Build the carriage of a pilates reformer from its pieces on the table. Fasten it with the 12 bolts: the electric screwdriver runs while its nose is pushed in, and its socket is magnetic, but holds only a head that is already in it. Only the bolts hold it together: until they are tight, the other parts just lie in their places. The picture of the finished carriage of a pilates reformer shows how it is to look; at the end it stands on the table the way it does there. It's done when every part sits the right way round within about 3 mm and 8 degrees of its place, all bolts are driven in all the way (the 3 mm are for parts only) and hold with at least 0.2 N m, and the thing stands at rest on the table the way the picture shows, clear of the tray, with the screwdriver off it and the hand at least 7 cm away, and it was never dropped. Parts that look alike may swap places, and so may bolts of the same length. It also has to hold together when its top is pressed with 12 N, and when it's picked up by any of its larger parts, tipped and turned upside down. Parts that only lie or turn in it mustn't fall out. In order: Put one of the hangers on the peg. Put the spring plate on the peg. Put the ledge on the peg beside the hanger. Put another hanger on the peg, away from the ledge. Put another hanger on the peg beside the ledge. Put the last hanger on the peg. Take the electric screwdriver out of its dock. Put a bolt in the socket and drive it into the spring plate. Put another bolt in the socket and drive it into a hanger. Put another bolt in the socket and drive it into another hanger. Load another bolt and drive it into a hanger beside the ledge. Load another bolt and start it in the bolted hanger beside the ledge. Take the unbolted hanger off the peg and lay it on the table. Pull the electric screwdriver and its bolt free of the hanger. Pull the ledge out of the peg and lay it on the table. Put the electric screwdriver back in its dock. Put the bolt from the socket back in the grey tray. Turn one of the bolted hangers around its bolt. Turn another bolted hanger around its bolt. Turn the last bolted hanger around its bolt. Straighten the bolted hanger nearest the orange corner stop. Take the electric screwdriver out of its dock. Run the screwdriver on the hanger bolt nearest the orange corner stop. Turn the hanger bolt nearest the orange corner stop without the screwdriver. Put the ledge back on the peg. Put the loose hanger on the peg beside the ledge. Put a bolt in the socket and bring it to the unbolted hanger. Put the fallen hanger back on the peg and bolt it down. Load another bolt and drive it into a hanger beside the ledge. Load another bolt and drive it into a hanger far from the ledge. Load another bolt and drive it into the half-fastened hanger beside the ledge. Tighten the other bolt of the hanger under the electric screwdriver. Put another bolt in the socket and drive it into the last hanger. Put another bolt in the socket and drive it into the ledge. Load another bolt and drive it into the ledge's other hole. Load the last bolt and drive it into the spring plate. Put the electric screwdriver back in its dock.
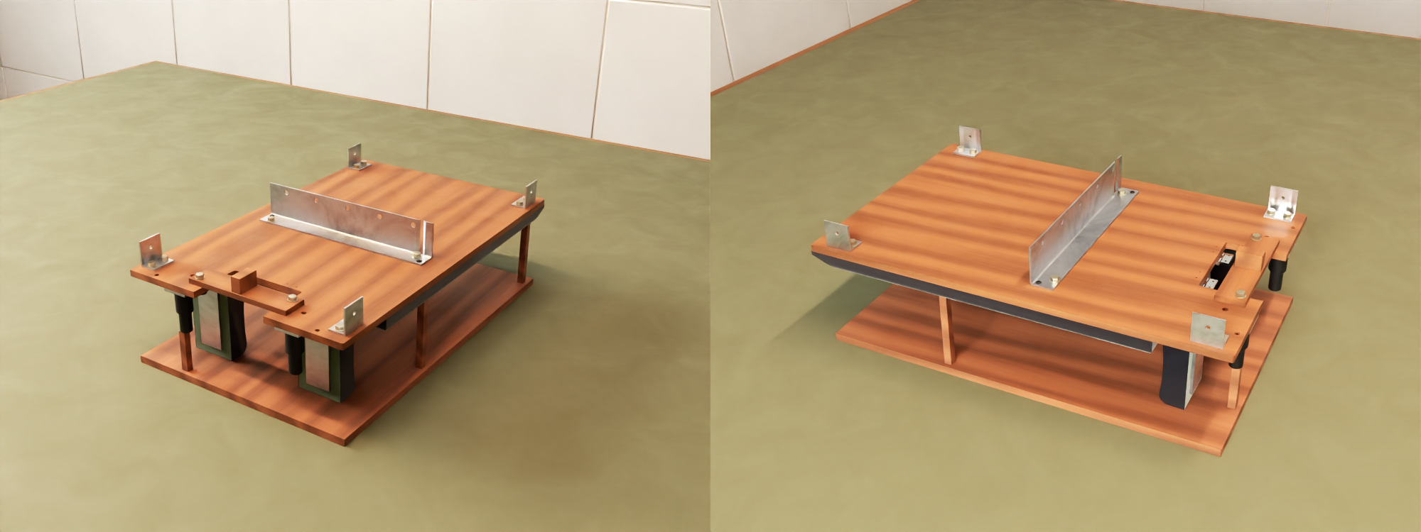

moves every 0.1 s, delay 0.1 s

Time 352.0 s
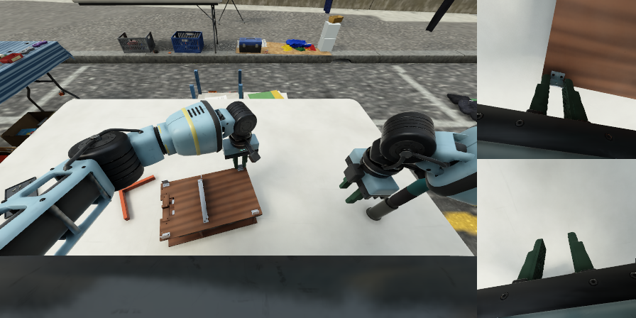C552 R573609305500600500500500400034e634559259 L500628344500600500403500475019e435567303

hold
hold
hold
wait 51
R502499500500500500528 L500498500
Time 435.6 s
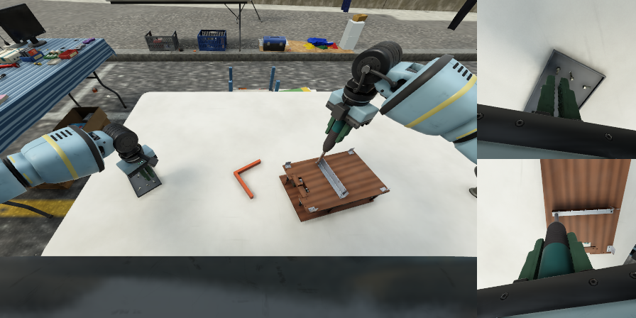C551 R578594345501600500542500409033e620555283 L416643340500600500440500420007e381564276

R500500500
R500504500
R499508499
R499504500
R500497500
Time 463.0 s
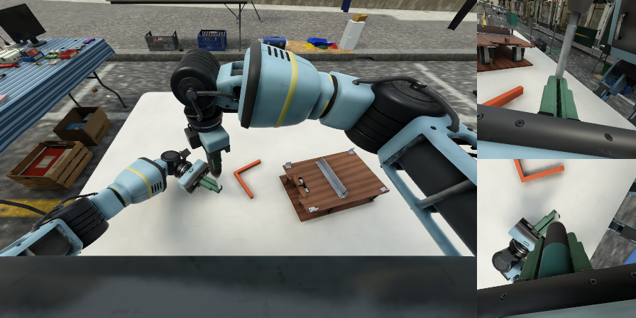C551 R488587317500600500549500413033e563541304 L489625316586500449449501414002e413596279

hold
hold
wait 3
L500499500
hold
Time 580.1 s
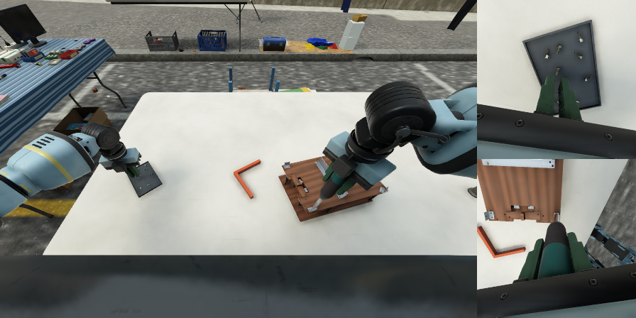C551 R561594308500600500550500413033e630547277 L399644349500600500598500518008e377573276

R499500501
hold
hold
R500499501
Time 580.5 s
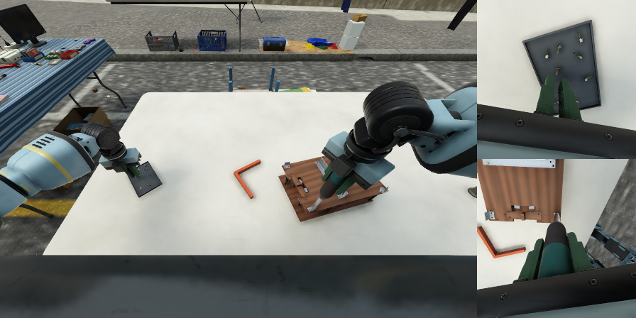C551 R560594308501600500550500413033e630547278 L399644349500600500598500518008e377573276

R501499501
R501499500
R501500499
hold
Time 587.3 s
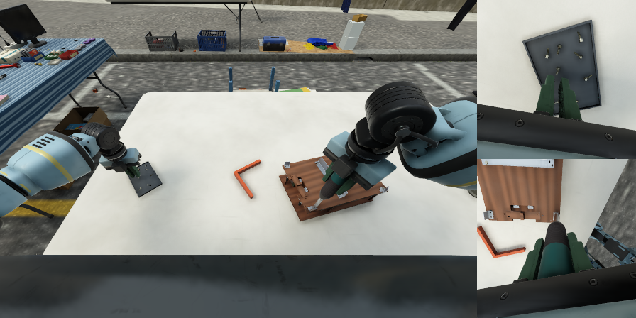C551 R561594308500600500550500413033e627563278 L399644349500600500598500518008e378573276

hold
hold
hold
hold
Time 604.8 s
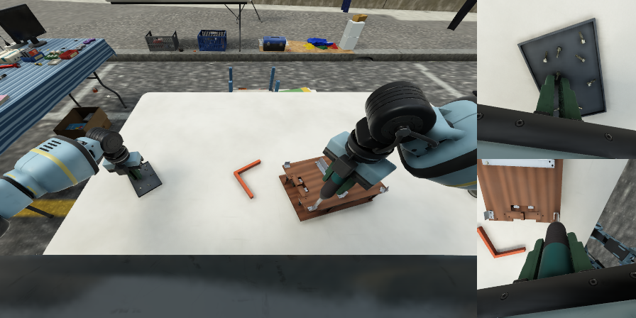C551 R561594308500600500550500413033e627563278 L399650349500600500599500515008e379575277

L500501500
L500501499
L500502499
hold
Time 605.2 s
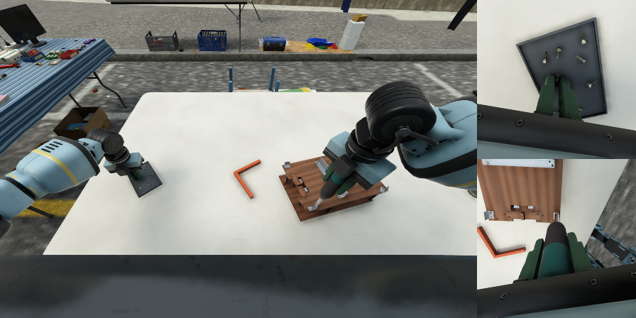C551 R561594308500600500550500413033e627563278 L399650349500600500599500515008e379576276

L500501500
L500501500
L500502500
L499502500
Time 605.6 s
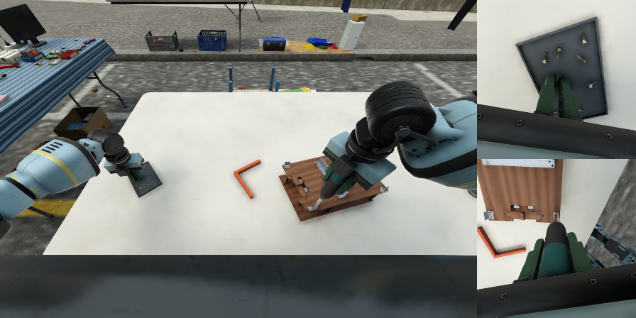C551 R561594308500600500550500413033e627563278 L399650349500600500599500515008e379576277

L500500500
hold
hold
hold
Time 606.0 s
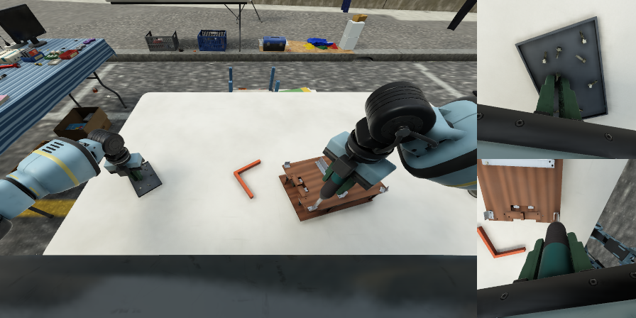C551 R561594308500600500550500413033e627563278 L399650349500600500599500515008e379576277

hold
hold
L499500500500500500497
hold
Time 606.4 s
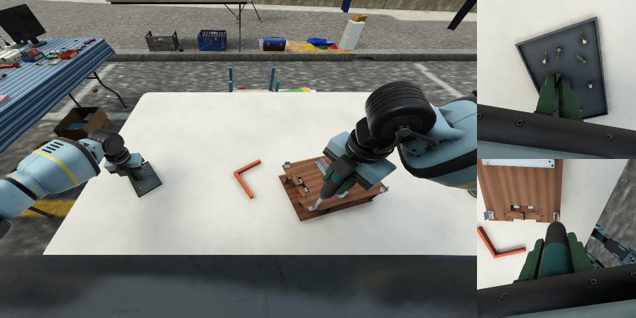C551 R561594308500600500550500413033e627563278 L399650349500600500599500515007e379576277

hold
L500500500500500500497
hold
hold
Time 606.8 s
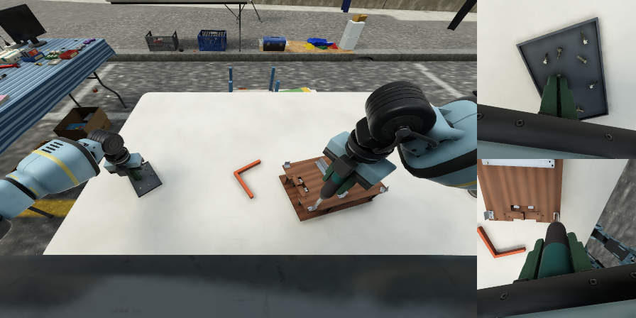C551 R561594308500600500550500413033e627563278 L399650349500600500599500515002e379576277

L501500500500500500505
hold
L500500500
hold
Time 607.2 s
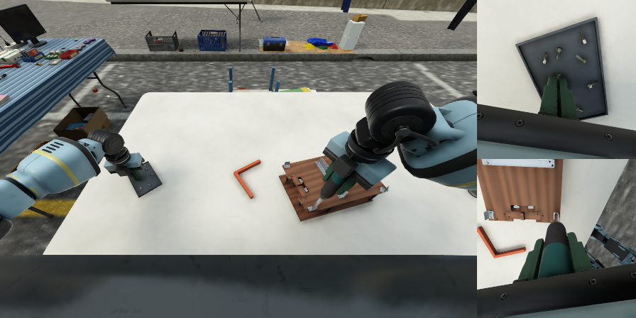C551 R561594308500600500550500413033e627563278 L399650349500600500599500515002e379576277

hold
hold
hold
hold
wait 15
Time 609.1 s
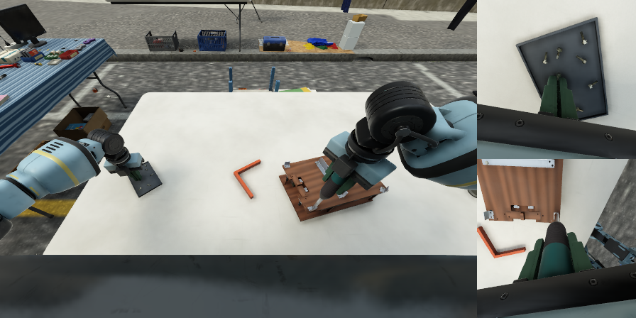C551 R561594308500600500550500413033e627563278 L399650349500600500599500515002e379576277

hold
hold
hold
hold
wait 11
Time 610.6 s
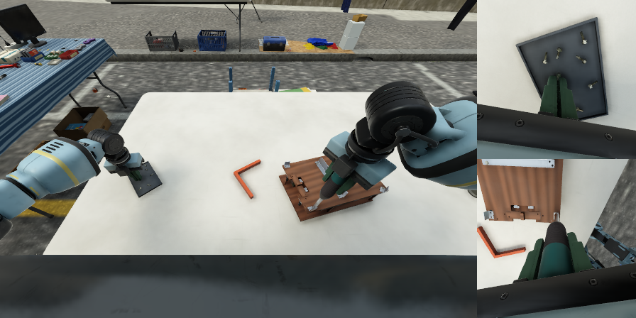C551 R561594308500600500550500413033e627563278 L399650349500600500599500515002e379576277

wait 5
R500497500 L500497500
R500494500e501493501 L500492500
R500491500 L504487499499497499500
R500488499e502488502 L510483497498491497500
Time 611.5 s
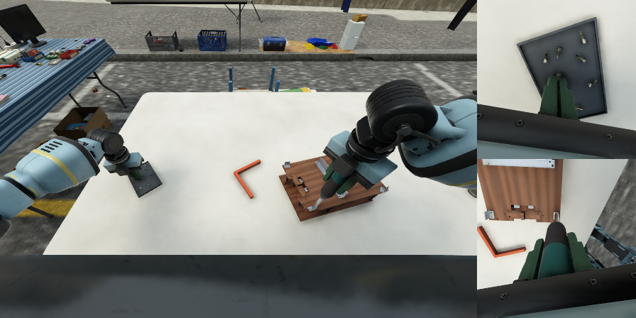C551 R561592308500600500550500413033e627561278 L400647349501600500599499517002e378575276

R499488499 L518484495496483495500
R498489500e500488503 L525486494494475493500
R491490502e496487509 L529491492492470492500
R482489505e489485517 L529494492491468492500
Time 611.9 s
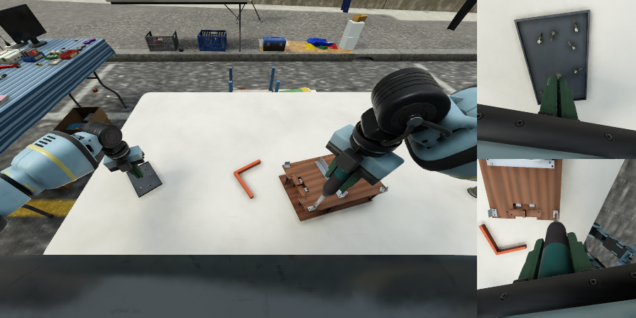C551 R560588308500600500550500413033e627556280 L408642347509599495590494544002e379575277

R470491506e481482525 L528497492489467493500
R461491508e474474529 L526495494487466494500
R456493509e468473530 L525497493485467494500
R453493510e463480530 L524496493485467495500
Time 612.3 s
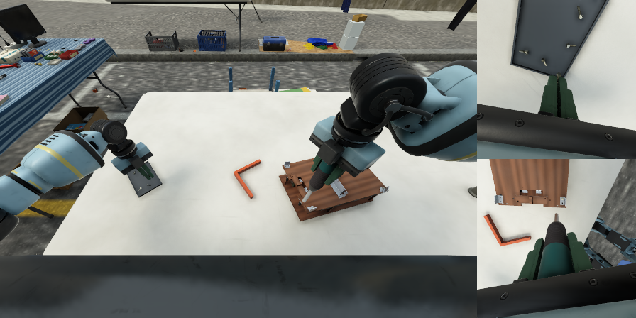C551 R546585311500600500550500413033e616546292 L420640343524596486557498582002e382577279

R452493510e460481528 L523496493484468496500
R451494510e457482525 L522496493482468496500
R451493511 L522495494481469497500
R451493510 L522496494480470498500
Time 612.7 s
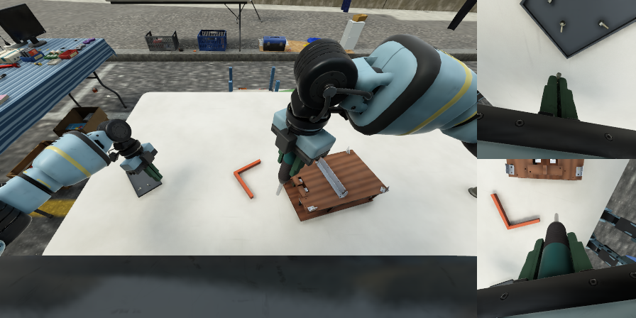C551 R528582309501600500550500413033e599539297 L431637334538589477514519597002e387579273

R452494510 L522497493478470498500
R451493510 L521495494477470499500
R452494509 L521494495476472500500
R454494509 L522495495475473500500
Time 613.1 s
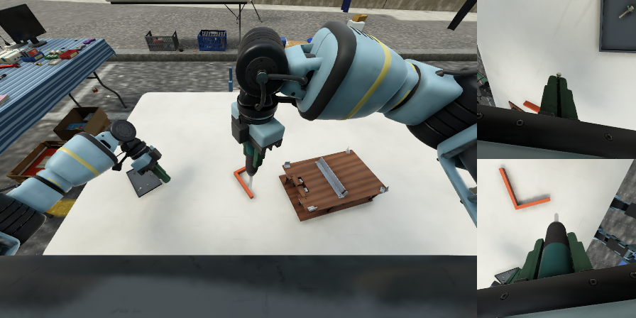C551 R502580321501600500550500413033e577538309 L440636338553578468469553579002e389583281

R460497508 L521496494474474501500e507503504
R468501507 L521495494473475502500
R479504504 L521494494472476502500
R491505502 L522495494472477503500
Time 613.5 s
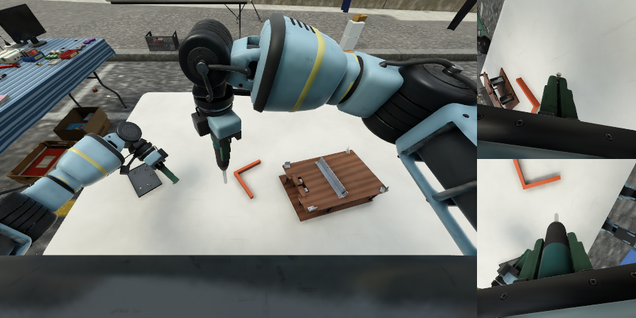C551 R488580323500600500550500413033e563537310 L449634335565565461445576536002e392585283

R499504501 L522495494471479503500
R501502500 L522494494469480503500
R500500500 L522494494469481504500
L522494494468483505500
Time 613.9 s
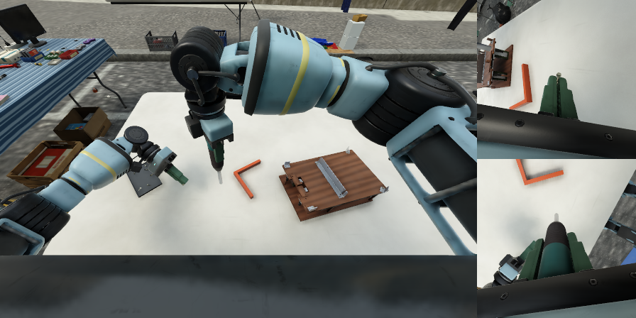C551 R488582324500600500550500413033e562538310 L459631332574551456438576482002e396588284

R500499500 L522494494468484505500
L524494494467485505500e510505503
L525494494467487505500
L525494494466488506500
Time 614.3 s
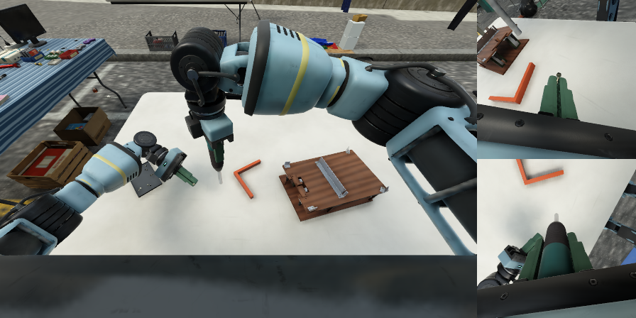C551 R488582324500600500550500413033e562538310 L467629330580536452440555442002e401591285

L526495493466490506500
L528494492468492506500
L528495491473494505500
L525497490480496504500
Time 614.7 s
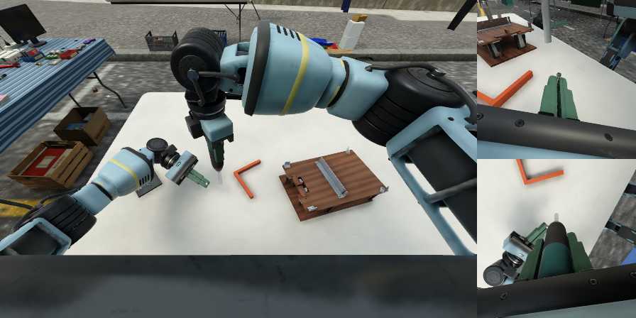C551 R488582324500600500550500413033e562538310 L480626326584519450447511416002e407594285

L519499491488497502500
L512500494
L506501497
L503501498
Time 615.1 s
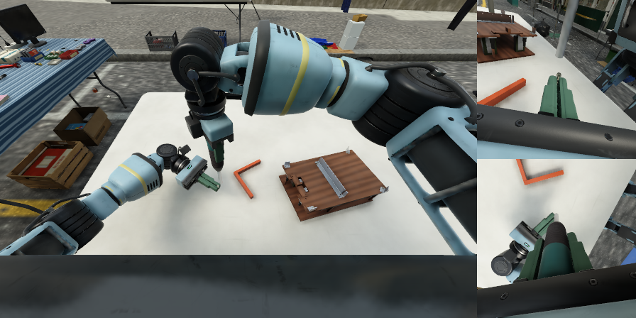C551 R488582324500600500550500413033e562538310 L486626324585515450449500414002e408597284

L502501499
hold
hold
hold
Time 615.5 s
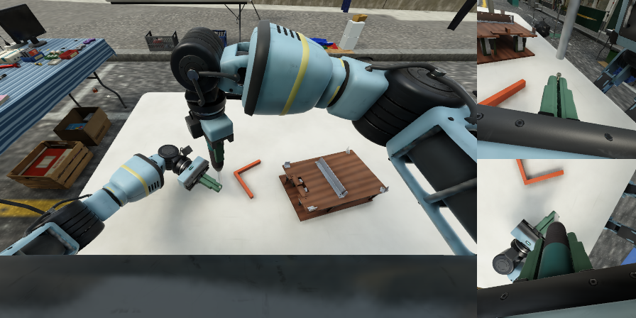C551 R488582324500600500550500413033e562538310 L487626323585515450449501414002e408597284

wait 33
R499500500
R498501499
R497503498
R497507498
R497509499
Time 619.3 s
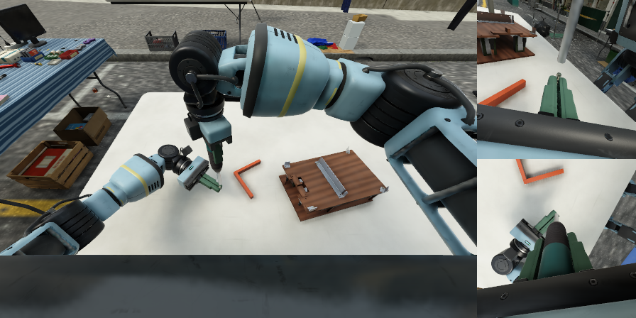C551 R486584323500600500550500413033e562539310 L487626323585515450449501414002e408597284

R499506499
R500503500 L500499500
R501502500
hold
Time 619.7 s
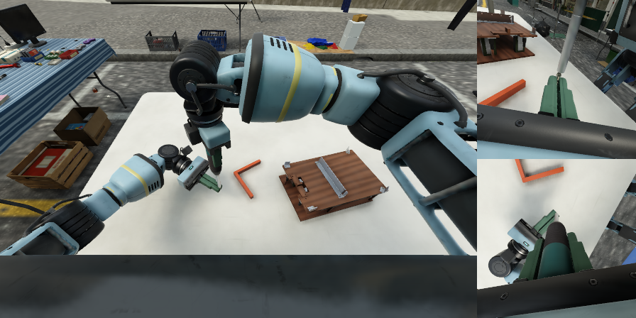C551 R486586323500600500550500413033e561540310 L487626323585515450449501414002e408597284

R500501500
R500502500
R500504500
R500506500
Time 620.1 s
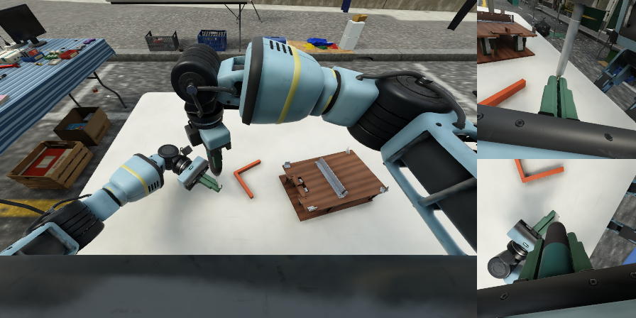C551 R486587323500600500550500413033e562541310 L487627323585515450449500414002e408597284

R500508500
R500508500
L500497500
L500497500499500499505
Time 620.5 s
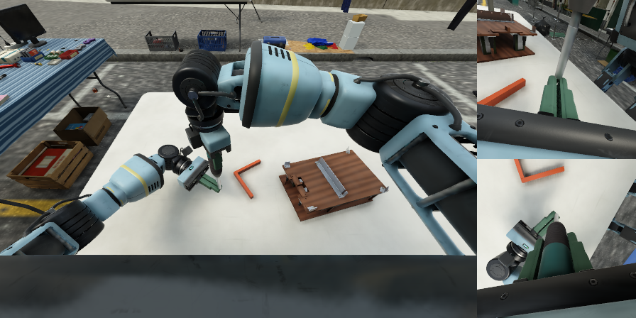C551 R486589323500600500550500414033e561542310 L487627323585516450449500414002e408597284

R500503500 L500497500498500497500e501499502
L501498500497500495500
L501497500496500493500
R500503500 L501497499496500492500
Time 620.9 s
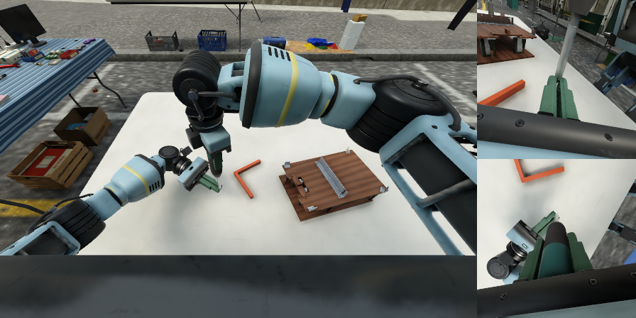C551 R486589323500600500550500414033e561542310 L487627323586509449449500414003e410597284

L501497499496500492500
R500502500 L501498499496500493500
R500499500
R500497500
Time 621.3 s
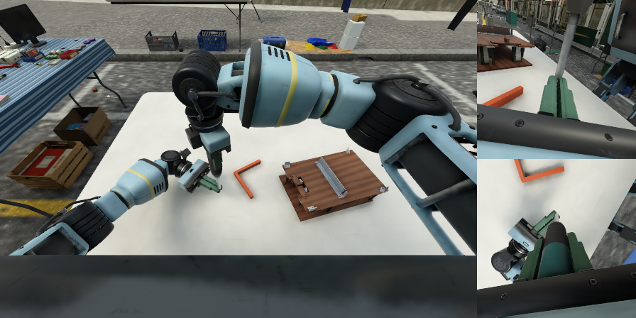C551 R486588323500600500550500414033e561541310 L487626323586499449449500414003e413599284

hold
hold
hold
hold
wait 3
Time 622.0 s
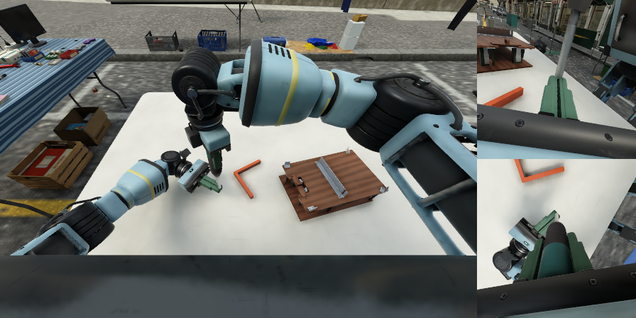C551 R486588323500600500550500413033e561541310 L487626323586500449449500414002e413599284

hold
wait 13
L500499500500500500514
L500499500500500500507
hold
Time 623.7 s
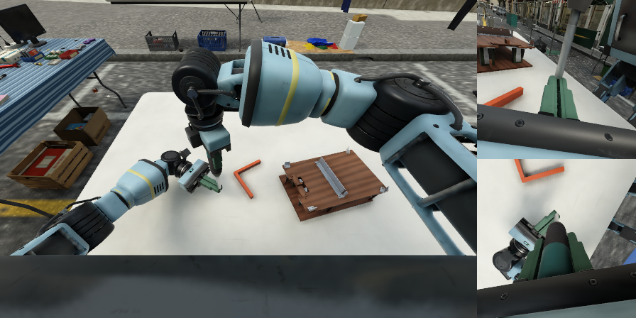C551 R486588323500600500550500413033e561541310 L487626323586500449449500414007e413599284

hold
R500499500
R500496500 L497500502
R501491500 L492500504
R506483499 L484501508500500501500
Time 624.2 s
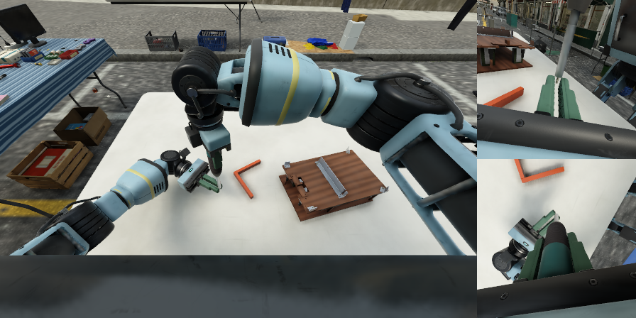C551 R486586323500600500550500413033e561541310 L485626324586500449449500414007e413598284

R514478497 L477502512501500504503
R527482495e527488499 L469504515503500510503
R540489493 L462506516505499517497
R549495492 L458507517506499521500
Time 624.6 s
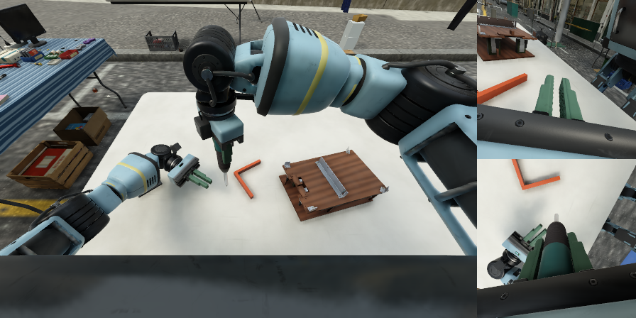C551 R497580321500600501550501414033e573536310 L473628330586514450450497413005e409593287

R552499490 L458508517507499524500
R554501490 L458508517507498526500e475474505
R553501490 L458507517508497526500
R552500490 L458507517509496526500
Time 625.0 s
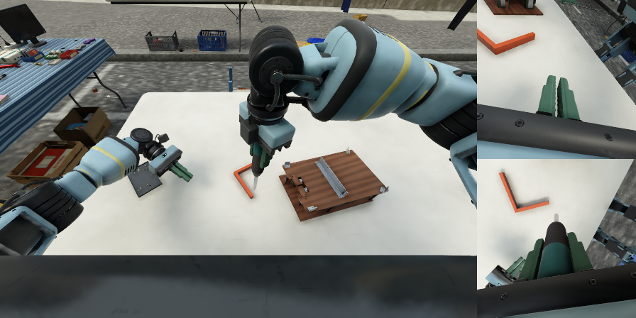C551 R519580317500600501550501413033e594538304 L455631337575549456455489411005e398582289

R551501490 L458507517509496527500
R551501491 L458506517510496527500
R551501492 L458505518510495527500
R550501492e543501467 L456505518510494526500
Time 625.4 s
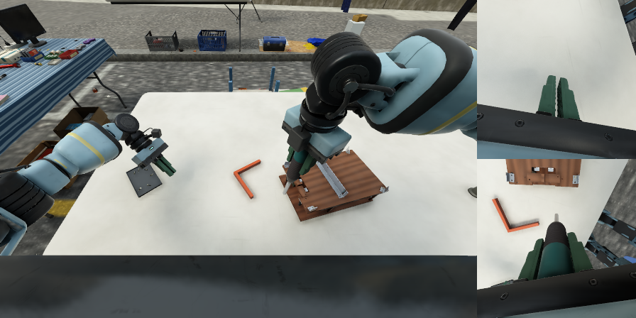C551 R542581313500600501550501413033e615540293 L436634345551580470467486407005e390574288

R548502492 L456506519511494525500
R540505493 L454505519511494524500
R530508494 L454504519511494523500e490485498
R517508496 L453504519511494521500
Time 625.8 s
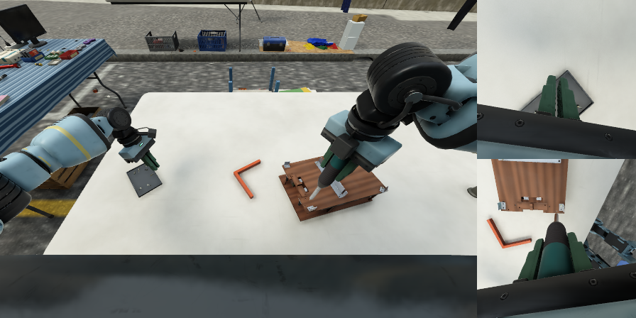C551 R560584310500600500550500413033e628542280 L414636355518598490481493402005e385568288

R507507499 L455506518510495518500
R501505500 L465512513507497513500
R500502500 L477517509504498508500
R500500500 L490516504502499504500
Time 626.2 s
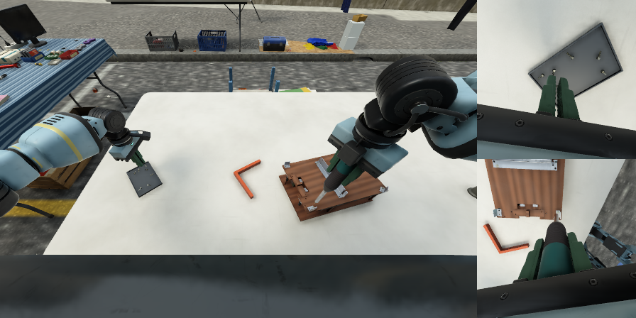C551 R561586310500600500550500413033e630543278 L401642360501600499486499401005e385567287

L497511501
L499506500
L500504500
hold
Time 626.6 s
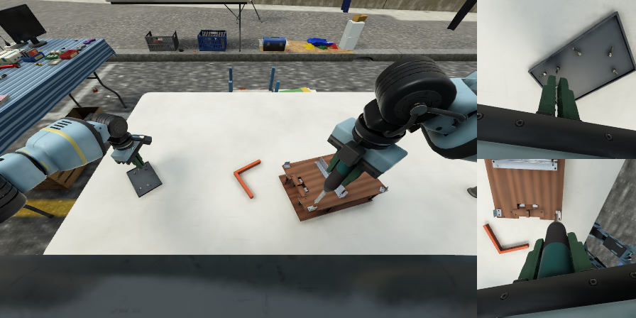C551 R561586310500600500550500413033e630543278 L401644360501600500486500401005e386568287

hold
hold
L500500500
hold
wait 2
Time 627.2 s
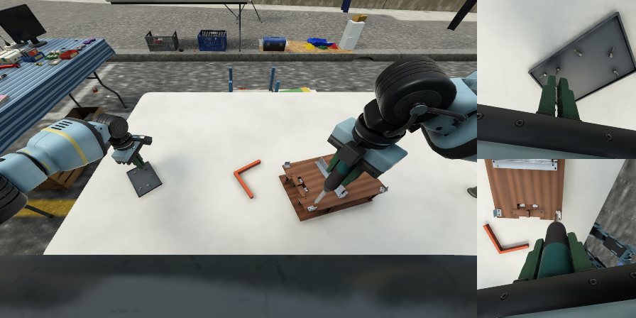C551 R561586310500600500550500413033e630543278 L401644360501600500486500401005e386569288

hold
hold
hold
hold
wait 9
